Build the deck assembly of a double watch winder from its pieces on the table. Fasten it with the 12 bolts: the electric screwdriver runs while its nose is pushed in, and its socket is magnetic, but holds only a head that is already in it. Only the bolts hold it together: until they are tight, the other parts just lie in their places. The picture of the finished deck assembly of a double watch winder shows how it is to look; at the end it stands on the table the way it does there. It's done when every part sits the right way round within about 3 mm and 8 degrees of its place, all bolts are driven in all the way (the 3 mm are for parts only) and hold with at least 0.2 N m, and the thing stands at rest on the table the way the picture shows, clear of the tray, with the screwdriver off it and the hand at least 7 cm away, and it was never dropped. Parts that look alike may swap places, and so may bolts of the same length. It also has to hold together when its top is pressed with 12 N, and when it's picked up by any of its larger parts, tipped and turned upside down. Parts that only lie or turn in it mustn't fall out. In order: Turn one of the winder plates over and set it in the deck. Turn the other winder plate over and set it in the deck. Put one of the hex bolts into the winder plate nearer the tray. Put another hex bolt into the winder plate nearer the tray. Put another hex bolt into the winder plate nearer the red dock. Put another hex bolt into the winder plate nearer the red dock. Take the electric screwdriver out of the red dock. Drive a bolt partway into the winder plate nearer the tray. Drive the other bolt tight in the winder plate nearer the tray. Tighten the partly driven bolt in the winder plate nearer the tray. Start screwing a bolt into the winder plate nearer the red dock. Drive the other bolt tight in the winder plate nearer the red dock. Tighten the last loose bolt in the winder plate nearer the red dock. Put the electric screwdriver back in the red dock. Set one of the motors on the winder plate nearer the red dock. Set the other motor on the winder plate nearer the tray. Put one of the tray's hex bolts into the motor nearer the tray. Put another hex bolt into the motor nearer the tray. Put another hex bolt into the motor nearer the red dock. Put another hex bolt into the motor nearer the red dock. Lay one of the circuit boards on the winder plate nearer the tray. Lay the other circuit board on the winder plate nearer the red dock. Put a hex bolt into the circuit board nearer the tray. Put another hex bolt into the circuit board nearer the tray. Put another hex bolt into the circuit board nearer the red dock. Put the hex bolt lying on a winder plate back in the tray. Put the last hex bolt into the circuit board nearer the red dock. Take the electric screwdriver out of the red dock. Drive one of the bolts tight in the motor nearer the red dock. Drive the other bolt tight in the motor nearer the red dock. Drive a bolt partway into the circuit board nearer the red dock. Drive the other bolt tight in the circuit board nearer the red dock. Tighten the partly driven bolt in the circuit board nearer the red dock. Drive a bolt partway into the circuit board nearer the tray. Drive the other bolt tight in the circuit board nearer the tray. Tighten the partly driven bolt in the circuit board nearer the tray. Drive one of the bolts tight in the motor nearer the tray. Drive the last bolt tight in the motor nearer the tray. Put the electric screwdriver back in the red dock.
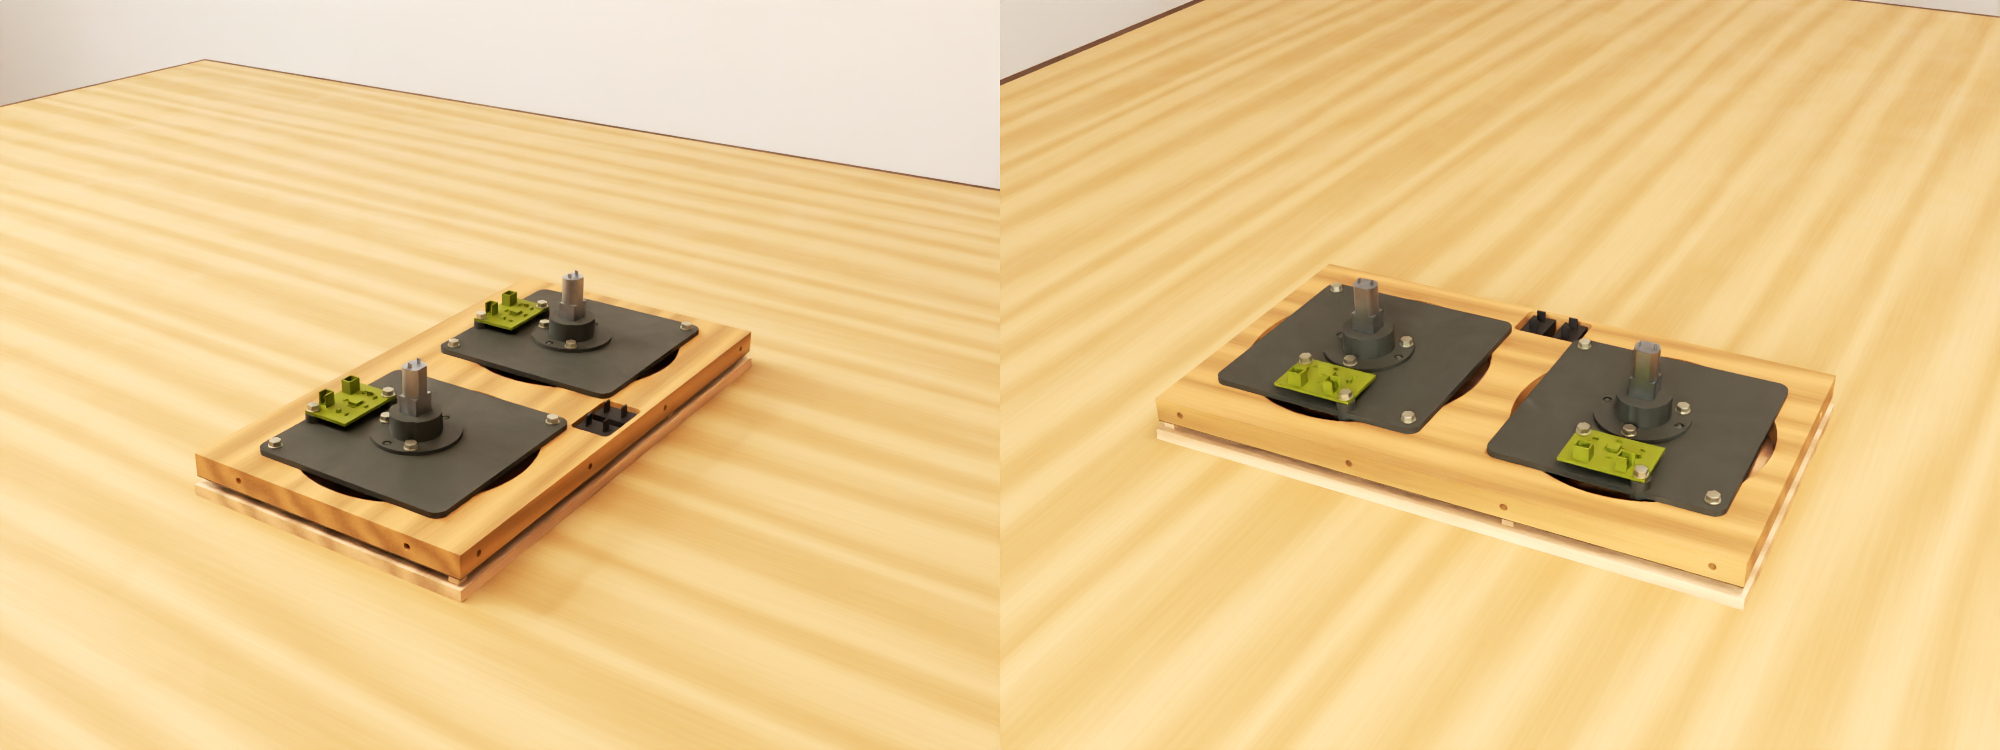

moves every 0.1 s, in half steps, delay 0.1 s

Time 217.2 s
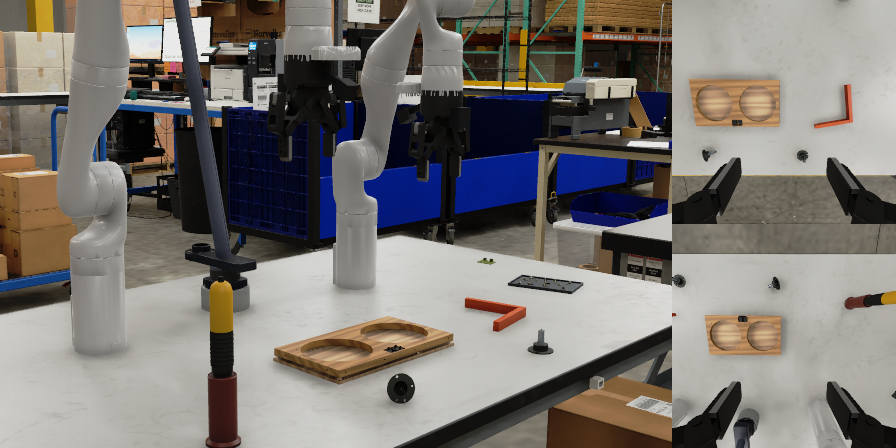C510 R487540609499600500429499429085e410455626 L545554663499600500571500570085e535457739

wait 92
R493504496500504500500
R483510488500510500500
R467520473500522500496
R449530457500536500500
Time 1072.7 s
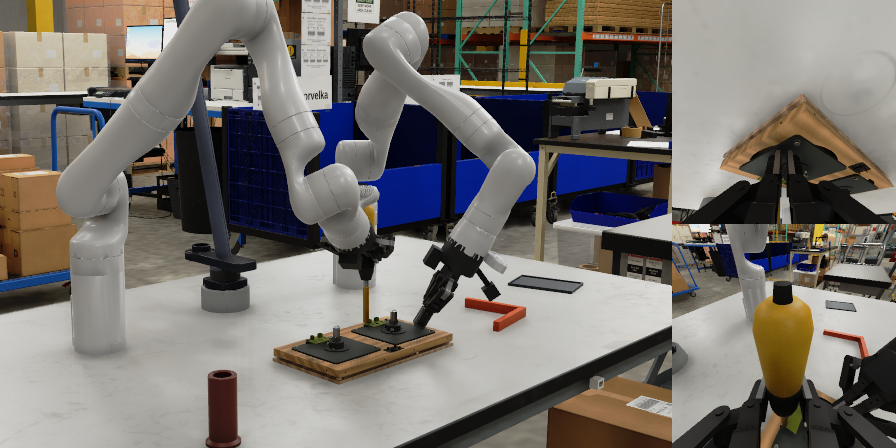C510 R512589659525548584596499472030e459482611 L537618654451587500499500400004e526494678

hold
hold
hold
hold
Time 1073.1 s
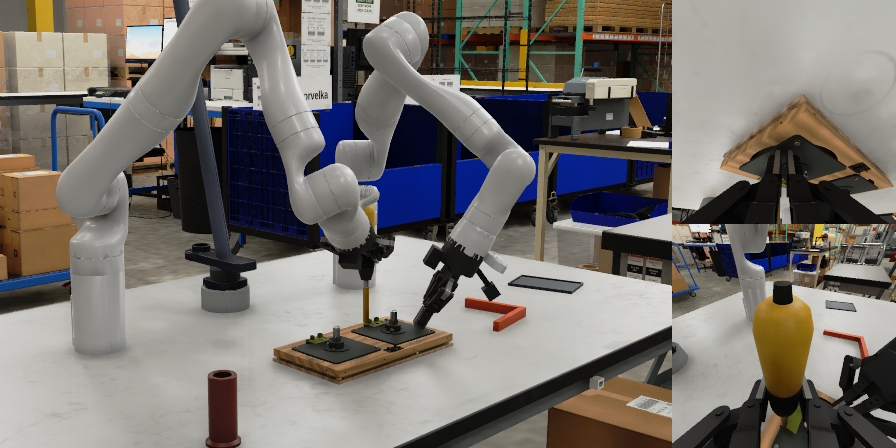C510 R512589659525548584596499472030e459482611 L537618654451587500499500400004e526494678

hold
hold
hold
hold
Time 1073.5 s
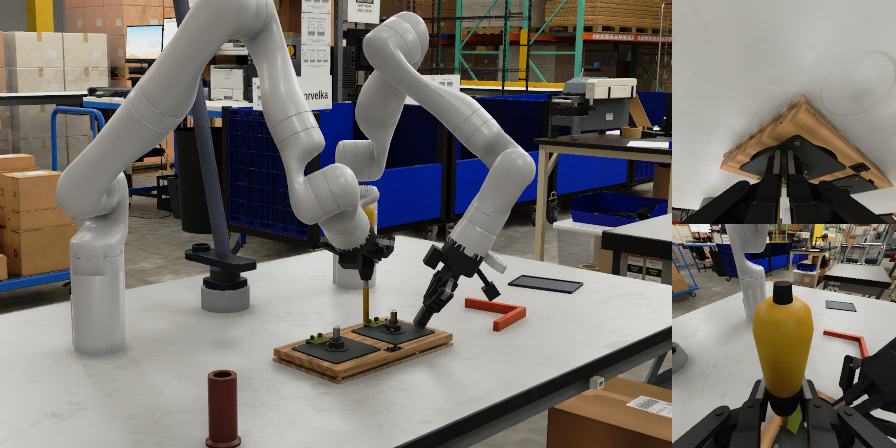C510 R512589659525548584596499472030e459482611 L537618654451587500499500400004e526494678

hold
R500502500
R500500500
R500494500
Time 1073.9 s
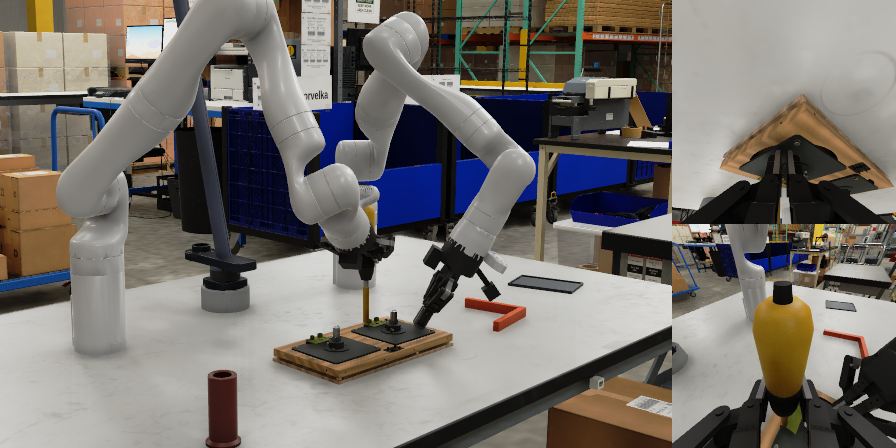C510 R512589658525548584596499473030e459483611 L537618654451587500499500400004e526494678

R500486500
R503476500
R513472502
R524480505
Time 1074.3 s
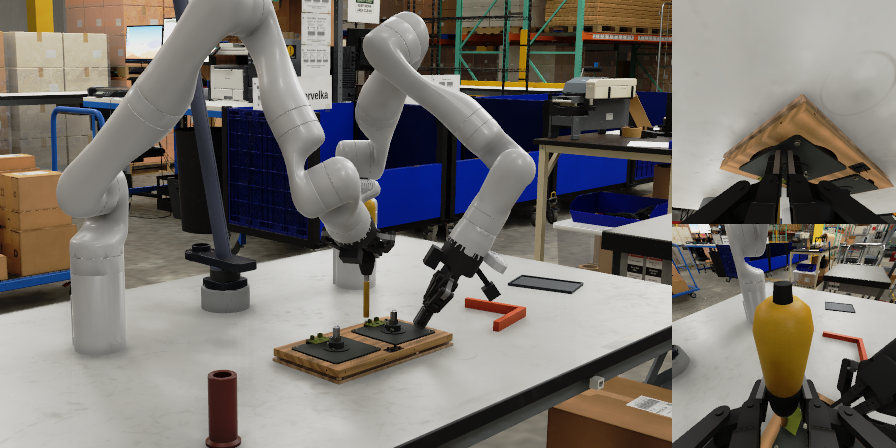C510 R513586659525548584596499472030e458480612 L537618654450587500499500400004e526494678

R536486510
R546492512
R536498510
R518500505
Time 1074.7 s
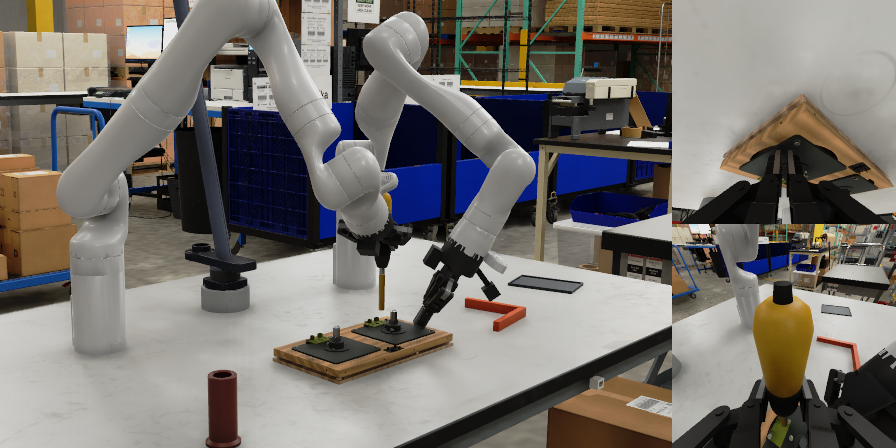C510 R521584661524548584596500473030e460482614 L537618654451587500499500400004e526494678

R506504500
R501504499
hold
hold
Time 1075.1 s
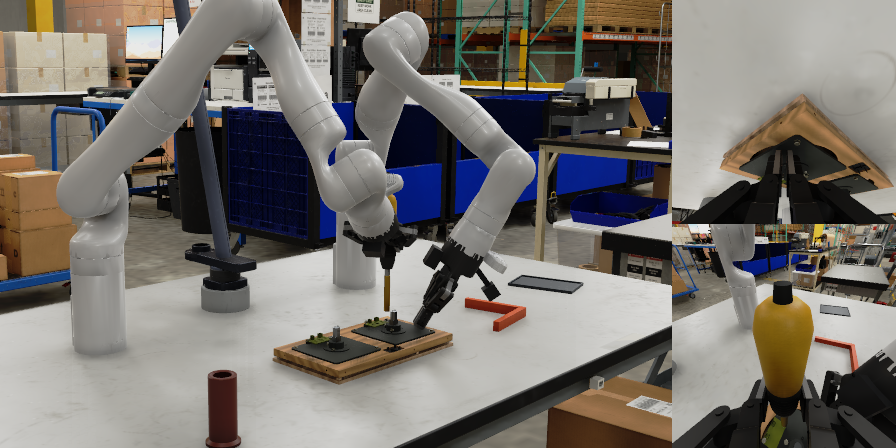C510 R522585661524548584596499473030e461483614 L537618654450587500499500400004e526494678

hold
hold
hold
hold
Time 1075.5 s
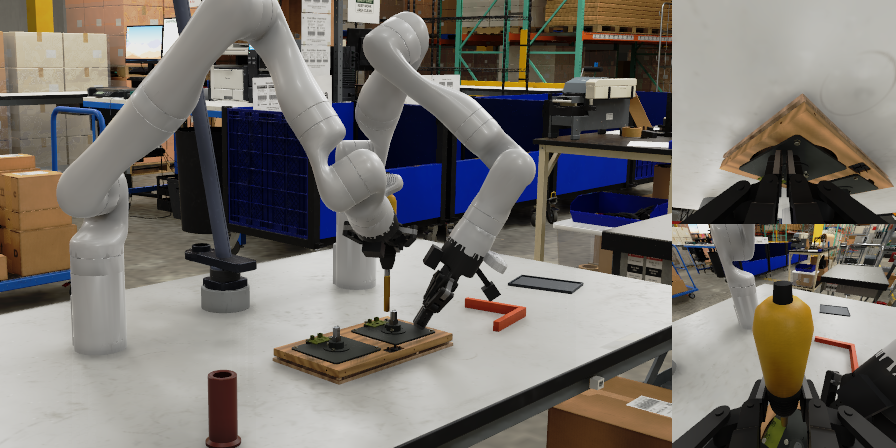C510 R522585661524548584596499473030e461483614 L537618654450587500499500400004e526494678

hold
hold
hold
hold
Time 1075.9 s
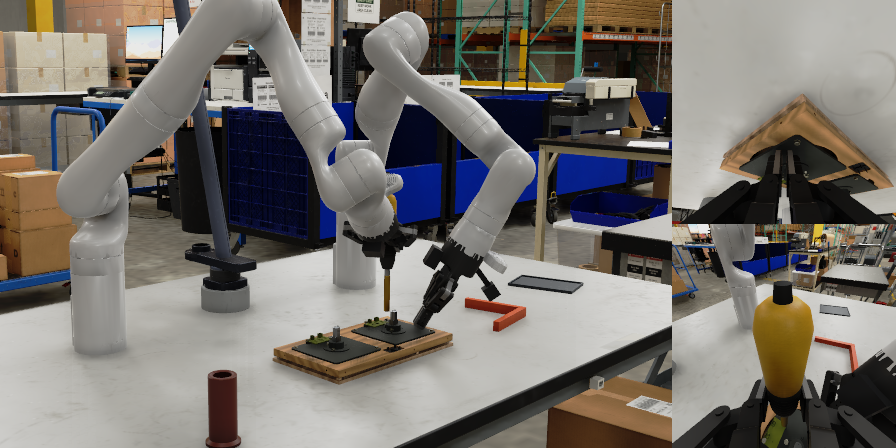C510 R522585661524548584596499473030e461483614 L537618654450587500499500400004e526494678

hold
hold
hold
hold
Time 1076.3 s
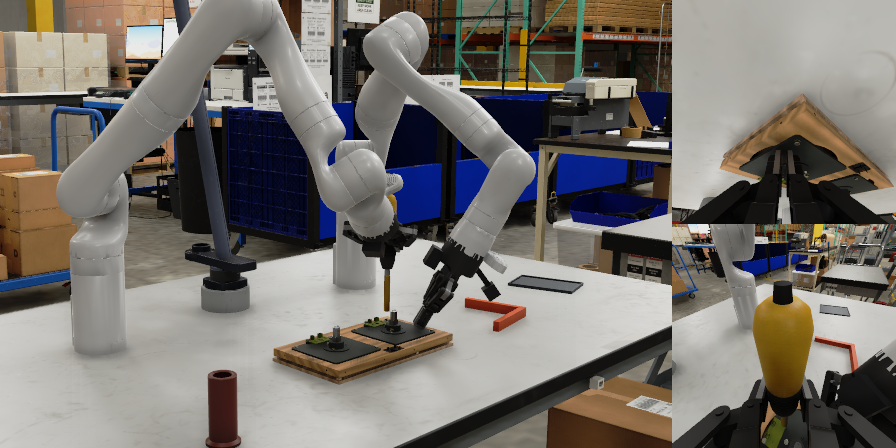C510 R522585661524548584596499473030e461483614 L537618654450587500499500400004e526494678

hold
hold
hold
hold
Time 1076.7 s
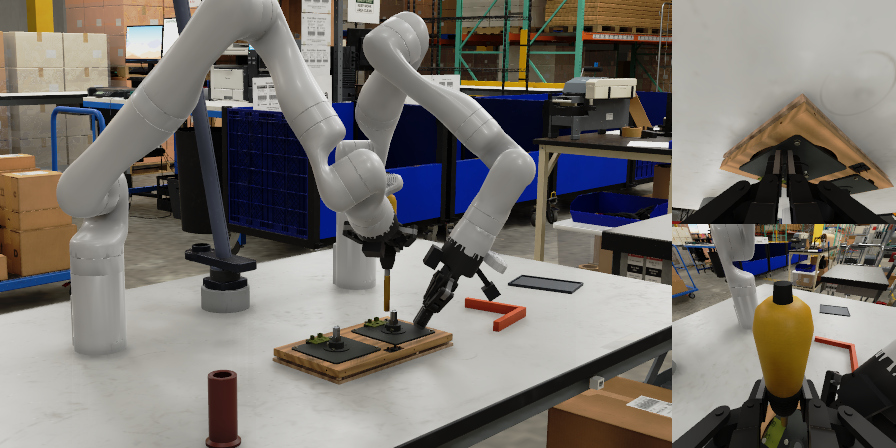C510 R522585661524548584596499473030e461483614 L537618654450587500499500400004e526494678

hold
hold
hold
hold
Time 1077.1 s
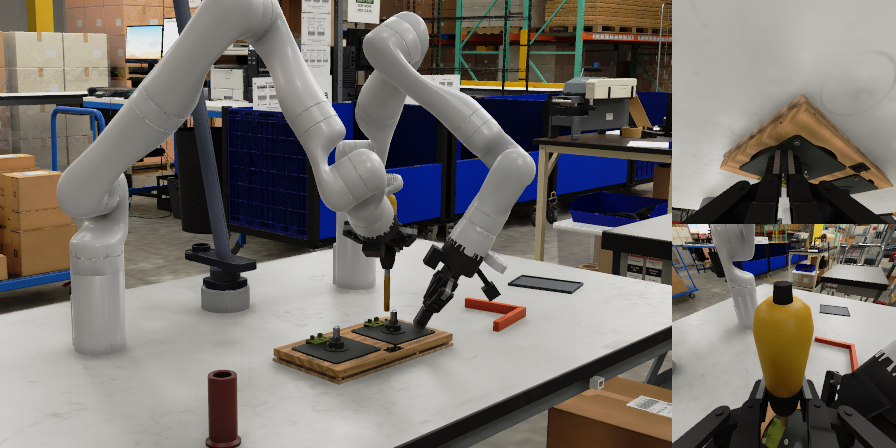C510 R522585661524548584596499473030e461483614 L537618654450587500499500400004e526494678

hold
hold
hold
hold
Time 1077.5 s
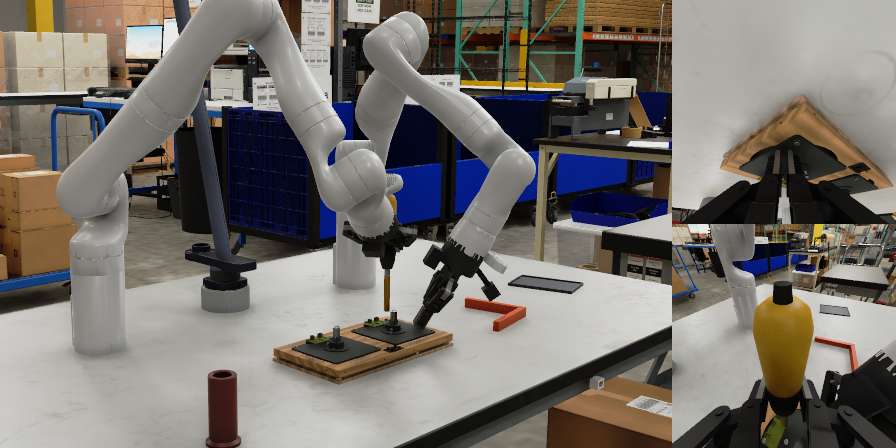C510 R522585661524548584596499473030e461483614 L537618654450587500499500400004e526494678

hold
hold
hold
hold
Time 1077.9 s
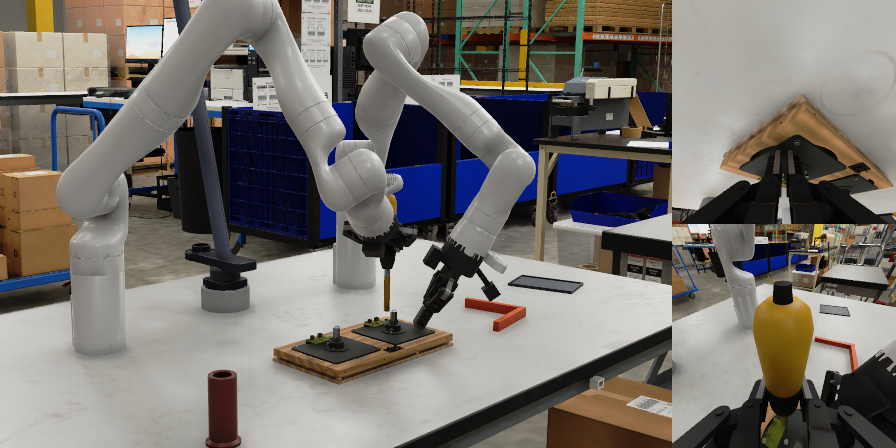C510 R522585661524548584596499473030e461483614 L537618654450587500499500400004e526494678

hold
hold
hold
hold
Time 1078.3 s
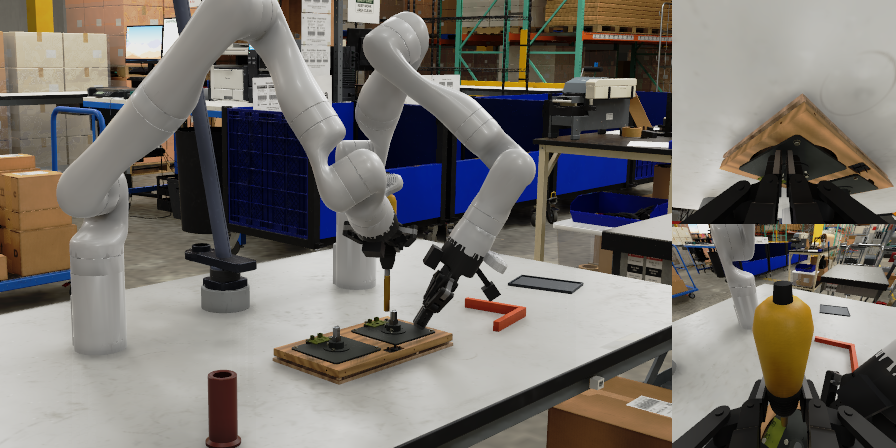C510 R522585661524548584596499473030e461483614 L537618654450587500499500400004e526494678

hold
hold
hold
hold
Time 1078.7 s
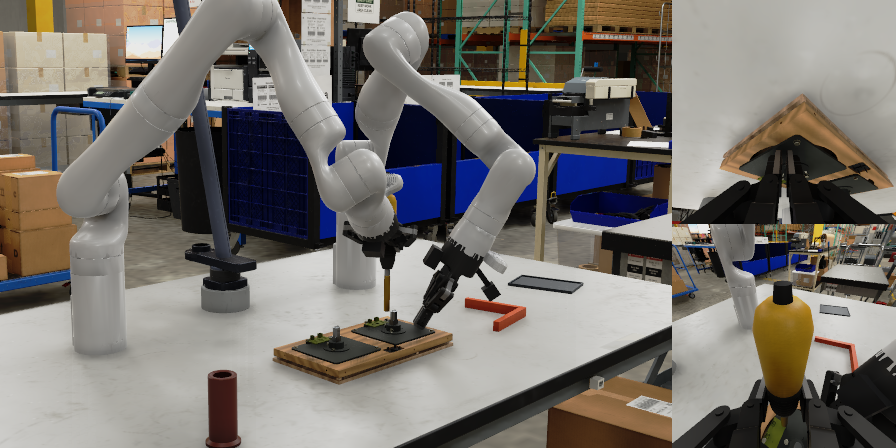C510 R522585661524548584596499473030e461483614 L537618654450587500499500400004e526494678

R500500500
R496504504496500498500e499494514
R493508510492498497500
R492506515489500494500
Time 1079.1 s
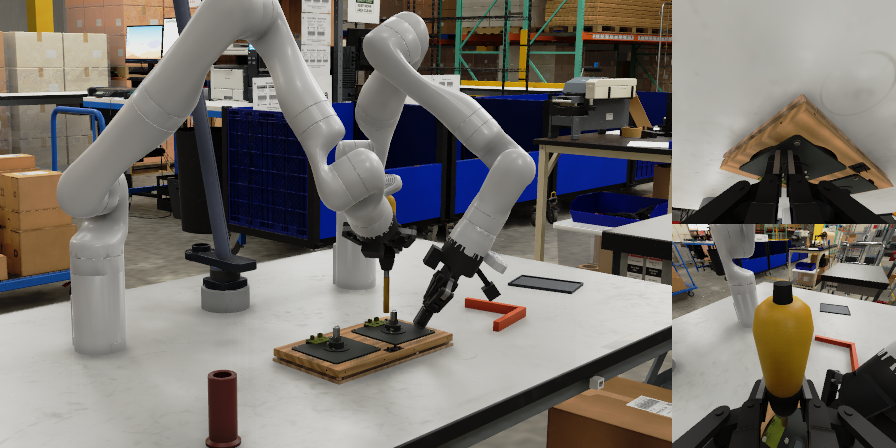C510 R521586662525550583596497473030e461482616 L537618654450587500499500400004e526494678

R494508514489500494500
R495506513489500494500
R495506510490500495500
R497506506494500497500
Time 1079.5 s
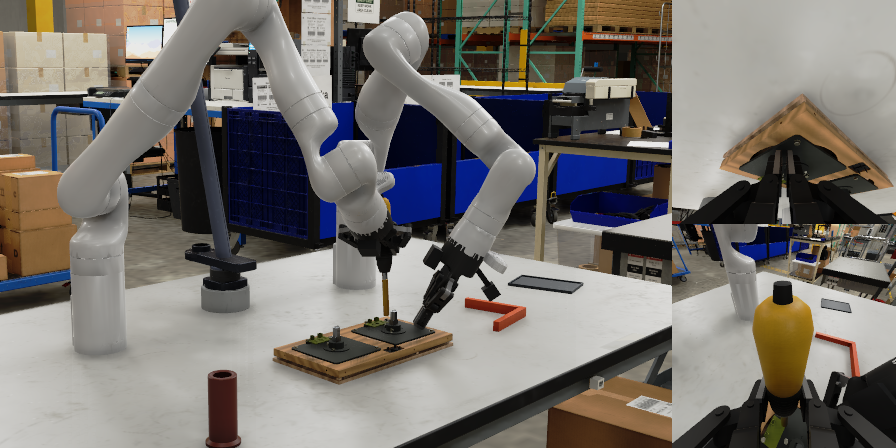C510 R520588665527556579596491474030e458478620 L537618654450587500499500400004e526494678

R499506501
R500504497500500500500
R499504499
R500504497
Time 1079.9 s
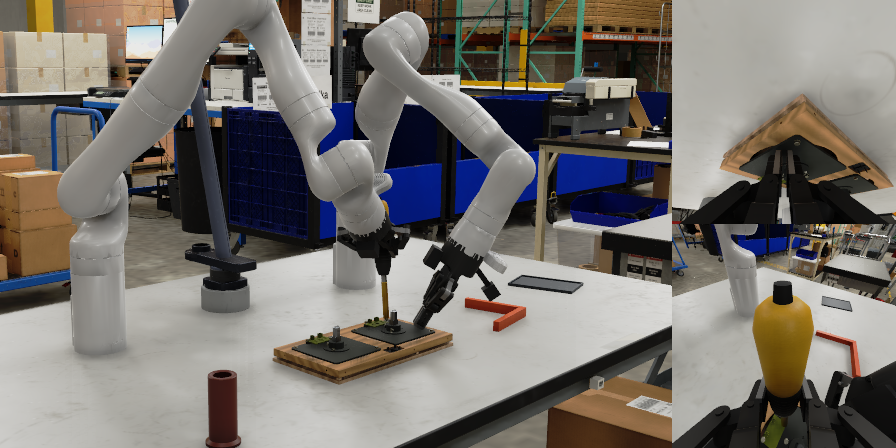C510 R520589665527556578596490474030e459478620 L537618654451587500499500400004e526494678

R500506497
R500508497
R500510494
R502510496
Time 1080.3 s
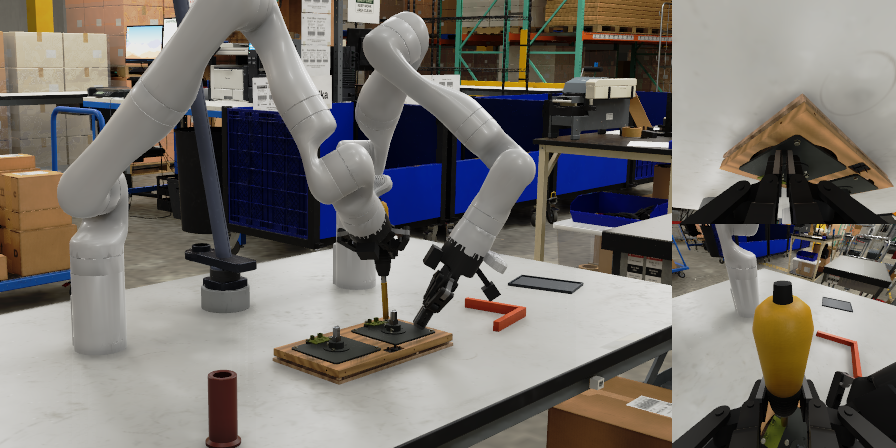C510 R520589665527555579596491474030e459479619 L537618654451587500499500400004e526494678

R502508496
hold
R499506496
R499506493
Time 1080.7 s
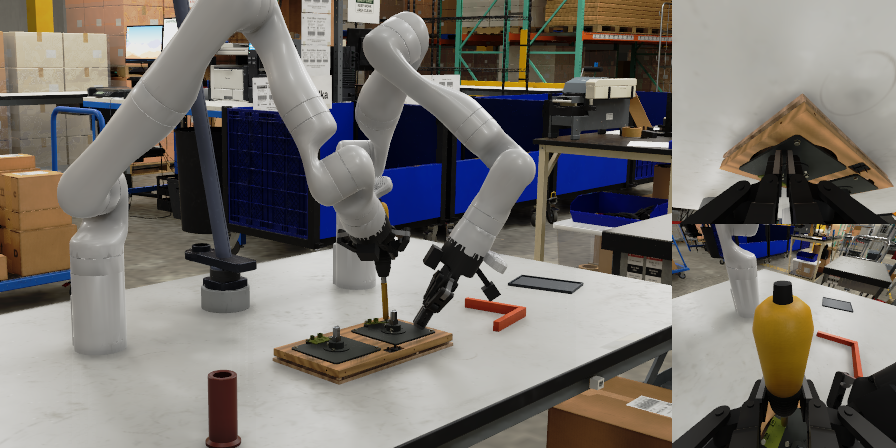C510 R520590665527555579596490474030e459479619 L537618654451587500499500400004e526494678

R499506490499500501500
R505506485504500504500
R509508481508502509500
R511506476511502509500
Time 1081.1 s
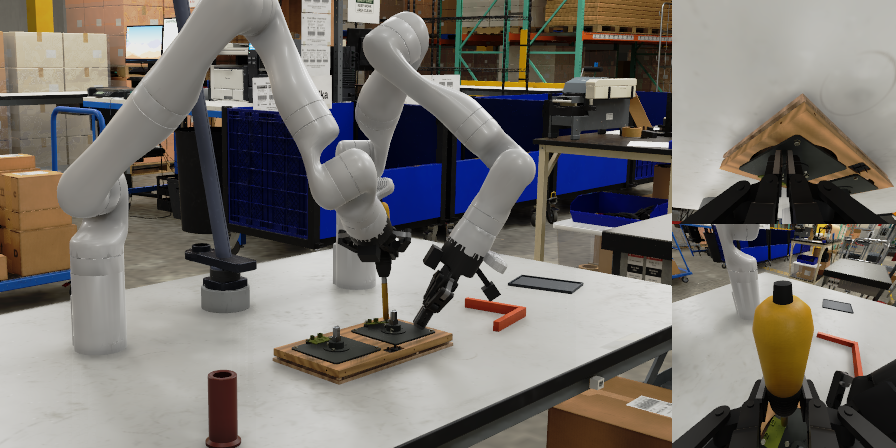C510 R521589664525552582596495474030e462482617 L537618654451587500499500400004e526494678

R509506478510502507500
R506506483504502504500
R502508490
hold
